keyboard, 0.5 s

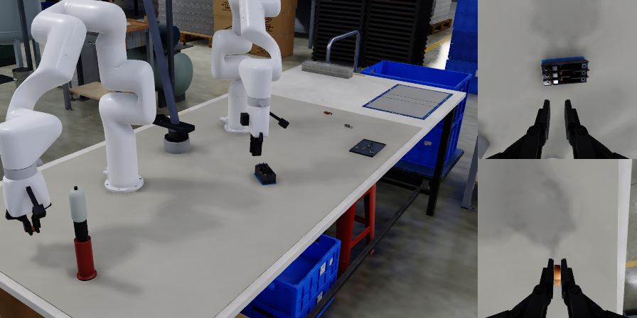R -527 716 1142, 1 100 3, -78 3 -63, 10. L 70 675 1586, -3 100 -5, 22 -5 -97, 22. Camera 788, 1 41 91, 100 -2 0

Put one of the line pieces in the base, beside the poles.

R> d60 r18 w67 i10 e15 l6 x10 L> a23 r36 s40 k19 e25 j6 x1
